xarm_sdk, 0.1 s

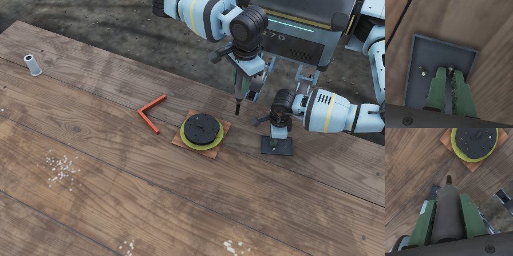R 480 -43 326, 0 0 -100, -54 -84 0, 31. L 407 83 15, 0 0 -100, -92 -38 0, 10. Base. Camera 1141 148 1068, -51 -27 -82, -44 90 -3
right.set_servo_cartesian([480.3, -42.5, 326.3, 180.0, -0.3, -32.4])
right.set_gripper_position(240)
left.set_servo_cartesian([406.6, 83.0, 15.0, -180.0, 0.1, -67.5])
left.set_gripper_position(74)
base.move(0.0, 0.0, 0.0)

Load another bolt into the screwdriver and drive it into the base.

right.set_servo_cartesian([480.5, -42.6, 327.1, 180.0, -0.3, -32.4])
right.set_gripper_position(4)
left.set_servo_cartesian([406.6, 82.9, 14.0, -180.0, 0.2, -67.4])
left.set_gripper_position(0)
